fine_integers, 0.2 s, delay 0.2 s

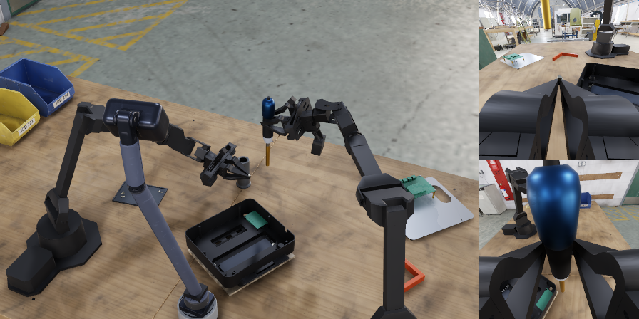R 408 -14 346, -9 94 -34, 100 9 0, 29. L 398 45 140, -6 -98 -21, -99 8 -9, 2. Camera -810 -521 1282, 70 34 -63, 42 -91 -2
40799,-1407,34613,-13803,-15081,-9663,2920,39807,4456,14002,12609,-14697,11264,172

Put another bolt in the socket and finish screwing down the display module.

40802,-1409,34604,-13784,-15075,-9689,2432,40471,492,16061,12688,-12555,12052,0
